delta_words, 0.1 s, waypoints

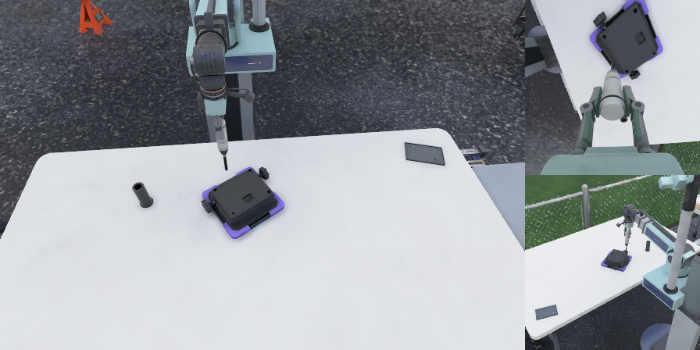R -127 652 671, 1 100 -3, 5 -3 -100, 33. Base. Camera 949, 0 79 61, 100 0 0

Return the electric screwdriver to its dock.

R left 87 up 21 near 21 tipnear 1 cw 9 close 33 B500500500
